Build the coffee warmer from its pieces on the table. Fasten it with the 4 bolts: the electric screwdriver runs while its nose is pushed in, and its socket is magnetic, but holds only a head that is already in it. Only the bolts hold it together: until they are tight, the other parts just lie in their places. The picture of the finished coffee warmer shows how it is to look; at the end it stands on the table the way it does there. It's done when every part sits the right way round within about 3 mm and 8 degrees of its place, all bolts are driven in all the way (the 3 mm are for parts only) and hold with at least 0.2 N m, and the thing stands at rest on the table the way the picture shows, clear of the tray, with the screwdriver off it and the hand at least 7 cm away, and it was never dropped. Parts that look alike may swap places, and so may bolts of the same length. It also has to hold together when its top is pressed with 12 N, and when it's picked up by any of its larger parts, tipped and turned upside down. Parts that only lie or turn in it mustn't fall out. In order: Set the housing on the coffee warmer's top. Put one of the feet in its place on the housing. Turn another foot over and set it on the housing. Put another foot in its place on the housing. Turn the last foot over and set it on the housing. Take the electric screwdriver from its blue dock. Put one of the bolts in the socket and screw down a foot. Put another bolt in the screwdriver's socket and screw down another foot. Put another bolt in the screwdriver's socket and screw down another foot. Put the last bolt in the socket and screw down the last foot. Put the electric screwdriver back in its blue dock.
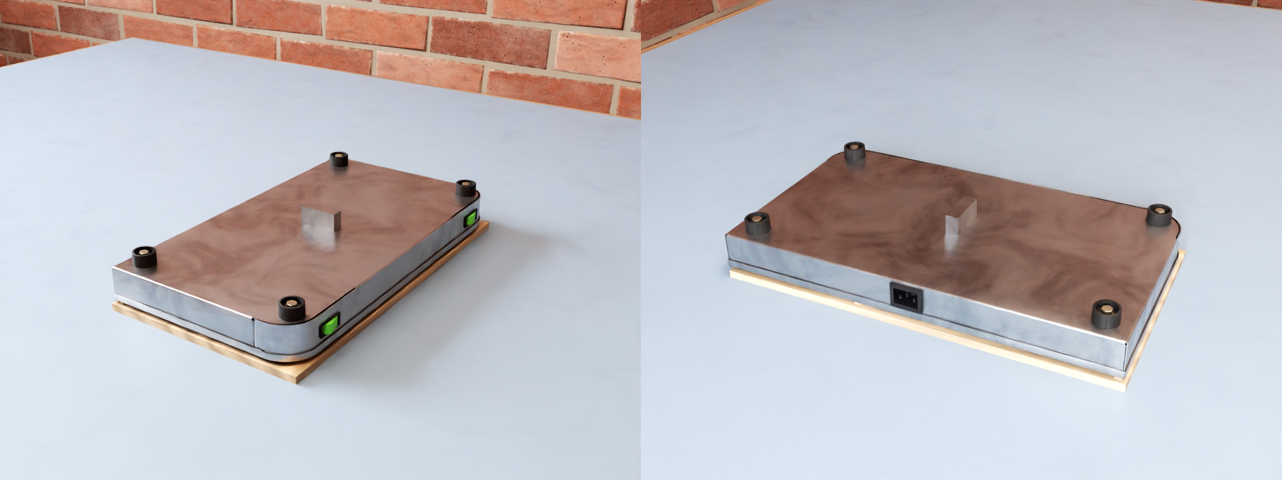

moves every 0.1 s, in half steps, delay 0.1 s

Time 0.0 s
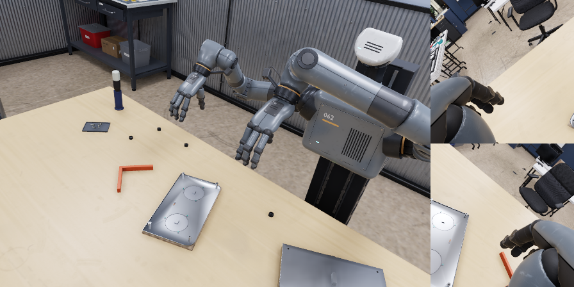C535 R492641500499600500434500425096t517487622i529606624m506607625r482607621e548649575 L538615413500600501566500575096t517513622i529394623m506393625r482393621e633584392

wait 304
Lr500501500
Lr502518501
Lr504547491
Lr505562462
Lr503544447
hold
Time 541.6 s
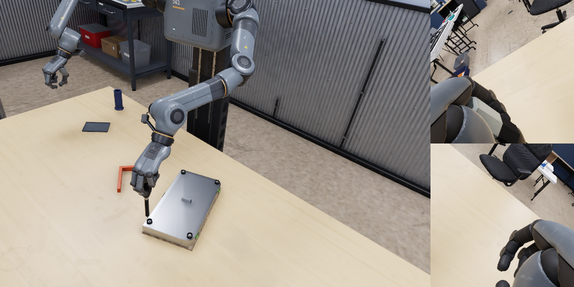C535 R340665574499600499434499425003t517533607i525560609m506544575r487540567e371554652 L465661421501600501544498590025t517472623i526429624m506432624r486458556e531604514

Li499520494m499514494
Li499520494m499514494
L504502501i499520494m499514494
L507508500i499520494m499514494
L507510500i499520494m499514494
L503506500i499520494m499514494
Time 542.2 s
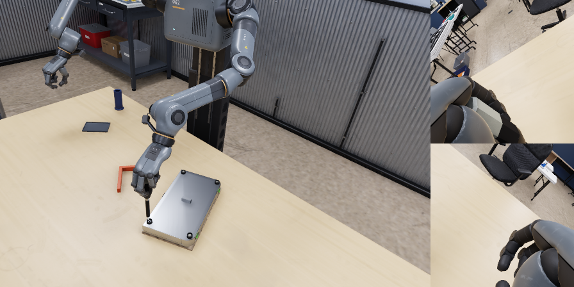C535 R340665574499600499434499425003t517533607i525560609m506544575r487540567e371554652 L466662421501600501544498590025t517472623i526429624m506432624r486458556e531604514

L500502500i499520494m499514494
Li499520494m499514494
Li499520494m499514494
Li499520494m499514494
Li499520494m499514494
Li499520494m499514494
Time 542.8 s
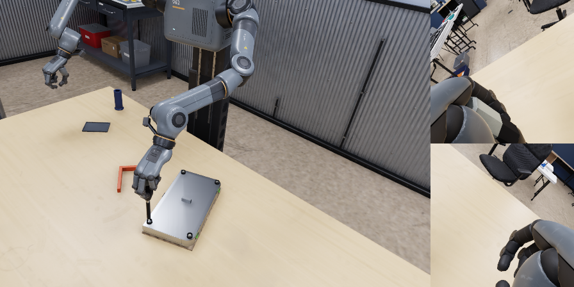C535 R340665574499600499434499425003t517533607i525560609m506544575r487540567e371554652 L466664421501600501544498590025t517472623i526429624m506432624r486458556e531604514

Li499520494m499514494
Li499520494m499514494
Li499520494m499514494
Li499520494m499514494
Li499520494m499514494
Li499520494m499514494
Li499519494m499514494
Li499519494m499514494
Li499520494m499514494
Lt504467486i499520494m499514494
Li499520494m499514494
Lt505467486i499519494m499514494
Li499519494m499515494
Li499519494m499515494
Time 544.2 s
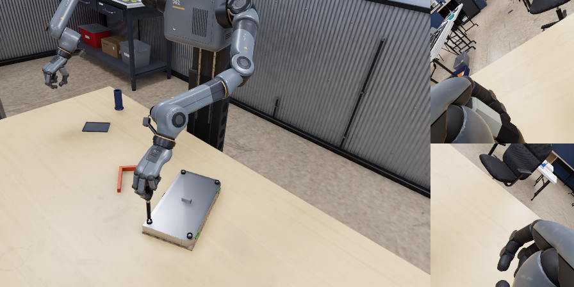C535 R340665574499600499434499425003t517533607i525560609m506544575r487540567e371554652 L466664421501600501544498590024t516472623i526430624m506432624r486458556e531604514

Li499519494m499515494
Li499519494m499515494
Li499519494m499515494
Li499519494m499515494
Li499519494m499515494
Li499519494m499515494
Li499519494m499515494
Li499519494m499515494
Li499519494m499515494
Lt507467486i499519494m499515494
Li499519494m499515494
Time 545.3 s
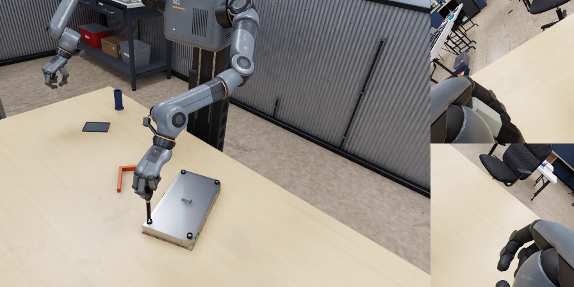C535 R340665574499600499434499425003t517533607i525560609m506544575r487540567e371554652 L466664421501600501544498590024t516472623i526430624m506432624r486458556e531604514

Lt506467486i499519494m499515494
Li499520494m499515494
Li499520494m499514494
Li499519494m499514494
L502498501i499519494m499514494
Li499519494m499515494
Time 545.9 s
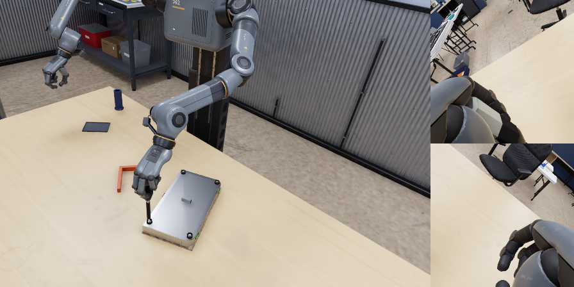C535 R340665574499600499434499425003t517533607i525560609m506544575r487540567e371554652 L466664421501600501544498590025t517472623i526429624m506432624r486458556e531604514

L503498502i499519494m499515494
L502500501i499519494m499514494
Li499519494m499514494
Li499519494m499514494
L500500500i499519494m499515494
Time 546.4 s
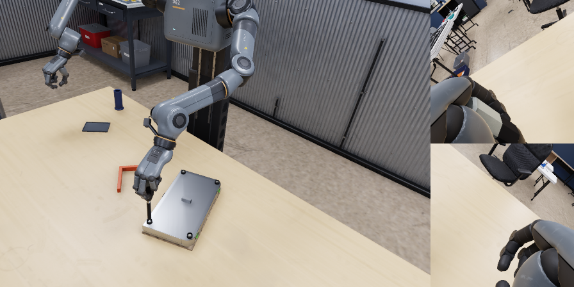C535 R340665574499600499434499425003t517533607i525560609m506544575r487540567e371554652 L467664421501600501544498590025t517472623i526429624m506432624r486458556e531604514

Li499519494m499515494
L500500503i499519494m499514494
L500500503i499519494m499514494
Li499519494m499514494
Li499519494m499515494
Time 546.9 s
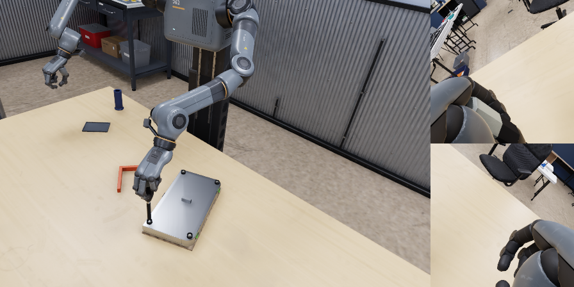C535 R340665574499600499434499425003t517533607i525560609m506544575r487540567e371554652 L467665421501600501544498590025t517472623i526429624m506432624r486458556e531605514

Li499519494m499515494
Li499519494m499514494
Li499519494m499514494
Li499519494m499514494
L501496498i499519494m499514494
L502496497i499519494m499514494
L502498497i499519494m499514494
Lt505467486i499519494m499514494
L500500500i499519494m499514494
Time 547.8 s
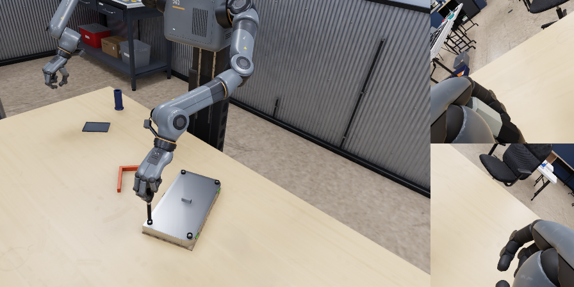C535 R340665574499600499434499425003t517533607i525560609m506544575r487540567e371554652 L467665421501600501544498590025t517472623i526429624m506432624r486458556e531604514

L499502502i499519494m499515494
L499504502i499519494m499515494
L502506501i499519494m499515494
L502498501i499519494m499515494
Li499519494m499515494
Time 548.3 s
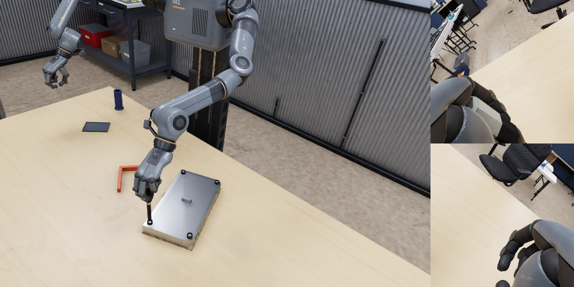C535 R340665575499600499434499425003t517533607i525560609m506544575r487540567e371554652 L467666421501600501544499590024t516472623i526430624m506432624r486458556e530605514

Li499519494m499515494
Li499519494m499515494
Li499519494m499515494
Li499519494m499515494
Li499519494m499515494
L500496500i499519494m499515494
L500494500i499519494m499515494
Li499519494m499515494
Li499519494m499515494
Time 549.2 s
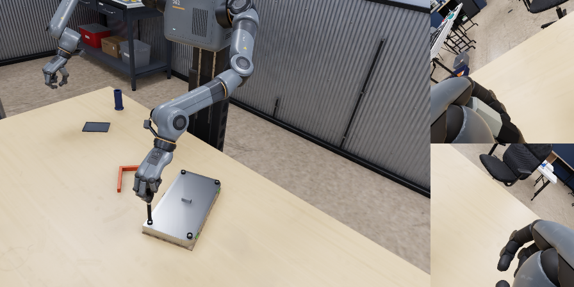C535 R340665574499600499434499425003t517533607i525560609m506544575r487540567e371554652 L467666421501600501544498590024t516472623i526429624m506432624r486458556e530605514

Li499519494m499515494
L500498500i499519494m499515494
L500502500i499519494m499515494
L500504500i499519494m499515494
L502504501i499519494m499515494
L500498500i499519494m499515494
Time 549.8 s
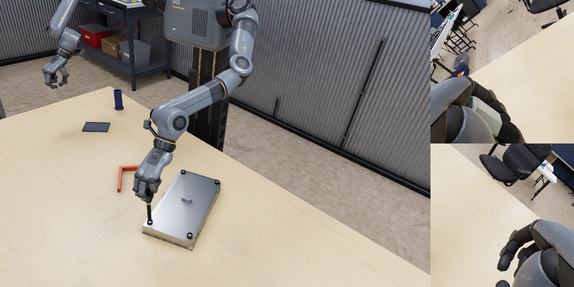C535 R340665574499600499434499425003t517533607i525560609m506544575r487540567e371554652 L467666421501600501544499590024t516472623i526430624m506432624r486458556e530604514

L502498501i499519494m499515494
Li499519494m499515494
Li499519494m499515494
Li499519494m499515494
Li499519494m499515494
Li499519494m499515494
L500496500i499519494m499515494
Li499519494m499515494
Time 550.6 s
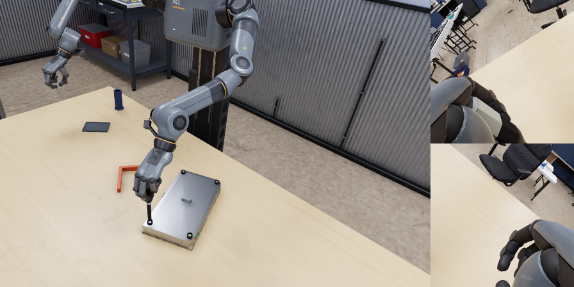C535 R340665574499600499434499425003t517533607i525560609m506544575r487540567e371554652 L467666421501600501544498590024t516472623i526429624m506432624r486458556e530605514

L500494500i499519494m499515494
Li499519494m499515494
Li499519494m499515494
L500498503i499519494m499515494
L500500503i499519494m499515494
L502502501i499519494m499515494
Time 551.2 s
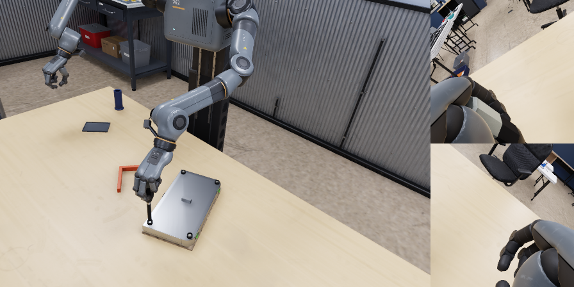C535 R340665574499600499434499425003t517533607i525560609m506544575r487540567e371554652 L467666421501600501544498590024t516472623i526429624m506432624r486458556e530605514

L500502500i499519494m499515494
L500506500i499519494m499515494
L500498500i499519494m499515494
Li499519494m499515494
Li499519494m499515494
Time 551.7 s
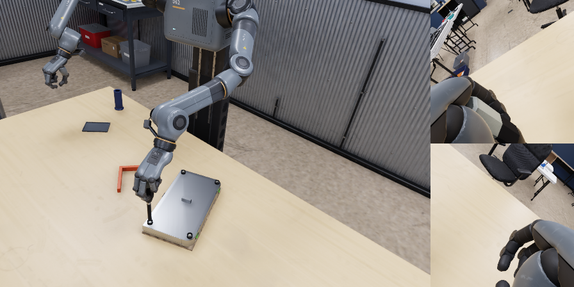C535 R340665575499600499434499425003t517533607i525560609m506544575r487540567e371554652 L467666421501600501544498590024t516472623i526429624m506432624r486458556e530605515

Li499519494m499515494
Li499519494m499515494
Lt506467486i499519494m499515494
Li499519494m499515494
Li499519494m499515494
L500496500i499519494m499515494
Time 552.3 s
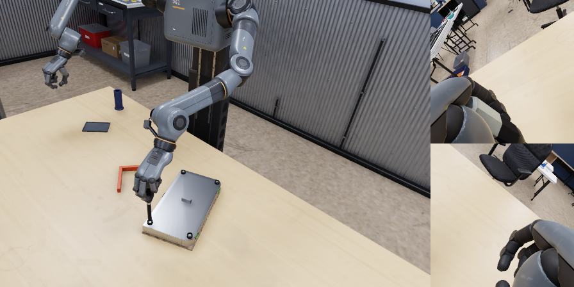C535 R340665574499600499434499425003t517533607i525560609m506544575r487540567e371554652 L467666421501600501544498590024t517472623i526429624m506432624r486458556e530605514

L500494500i499519494m499515494
Li499519494m499515494
L500496500i499519494m499515494
L500498503i499519494m499515494
L500500503i499519494m499515494
L500502500i499519494m499515494
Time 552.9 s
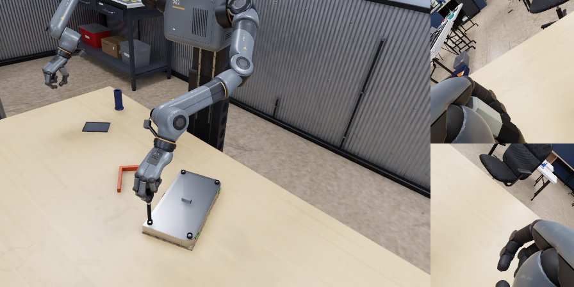C535 R340665574499600499434499425003t517533607i525560609m506544575r487540567e371554652 L467666421501600501544498590024t517472623i526429624m506432624r486458556e530605514

L500504500i499519494m499515494
L500506500i499519494m499514494
L500498500i499519494m499514494
Li499519494m499515494
Li499519494m499515494
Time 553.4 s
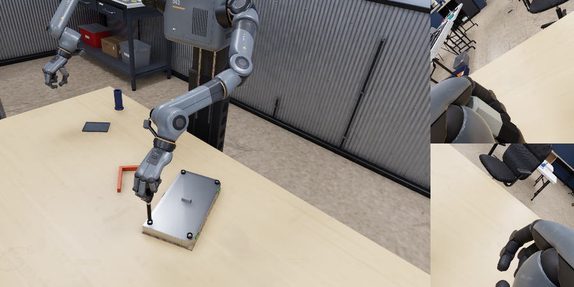C535 R340665574499600499434499425003t517533607i525560609m506544575r487540567e371554652 L467666421501600501544498590024t517472623i526429624m506432624r486458556e530605515

Li499519494m499515494
Li499519494m499515494
Li499519494m499515494
Li499519494m499515494
L503494500i499519494m499515494
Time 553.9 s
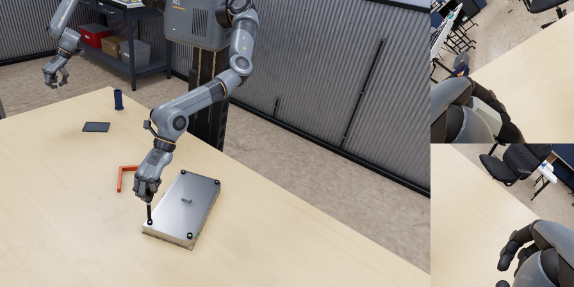C535 R340665574499600499434499425003t517533607i525560609m506544575r487540567e371554652 L467666421501600501544498590024t517472623i526429624m506432624r486458556e530605515

L504492501i499519494m499515494
L507494500i499519494m499514494
L508496499i499519494m499515494
L512496496i499519494m499515494
L512496496i499519494m499515494
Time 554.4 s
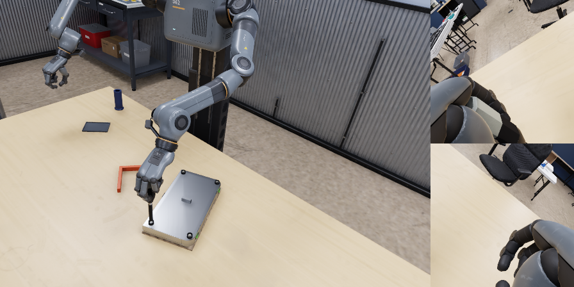C535 R340665574499600499434499425003t517533607i525560609m506544575r487540567e371554652 L468665420501600501544499590024t517472623i526429624m506432624r486458556e531605514

L511496498i499519494m499514494
L511496498i499519494m499514494
L508496499i499519494m499515494
Li499519494m499515494
Li499519494m499515494
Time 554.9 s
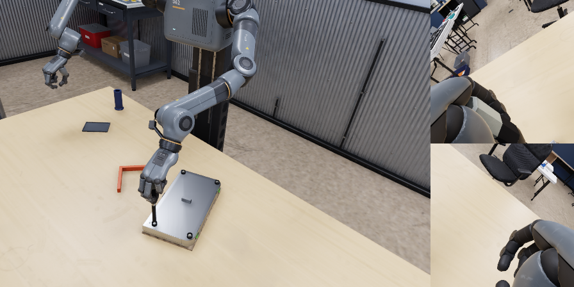C535 R340665574499600499434499425003t517533607i525560609m506544575r487540567e371554652 L471665420501600501544499590024t517472623i526429624m506432624r486458556e533605514

Li499519494m499514494
Li499519494m499514494
Li499519494m499515494
Lt505467486i499519494m499515494
Li499519494m499515494
Li499519494m499515494
L495498504i499519494m499515494
L489498505i499519494m499515494
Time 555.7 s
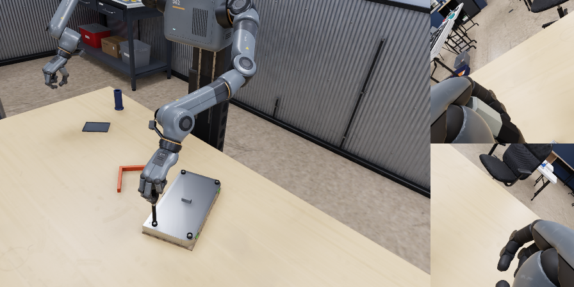C535 R340665574499600499434499425003t517533607i525560609m506544575r487540567e371554652 L471665419501600501544498590024t517472623i526429624m506432624r486458556e533605514

L487498505i499519494m499515494
L487496505i499519494m499515494
L488498506i499519494m499515494
L489498505i499519494m499515494
Li499519494m499515494
